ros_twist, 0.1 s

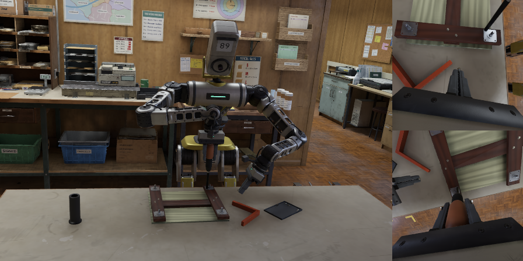R 351 -68 947, -1 0 -100, 0 -100 0, 34. L 426 74 821, -4 -51 -86, -99 12 -3, 2. Base. Camera 1874 -374 1515, -95 15 -28, 14 99 6

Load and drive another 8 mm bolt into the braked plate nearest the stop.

right_twist: {linear: {x: 0.000, y: 0.000, z: 0.000}, angular: {x: 0.00, y: 0.00, z: 0.00}}
right_gripper: {position: 0.025}
left_twist: {linear: {x: -0.061, y: -0.213, z: 0.026}, angular: {x: -0.52, y: 0.08, z: 0.10}}
left_gripper: {position: 0.000}
cmd_vel: {linear: {x: 0.000, y: 0.000}, angular: {z: 0.00}}
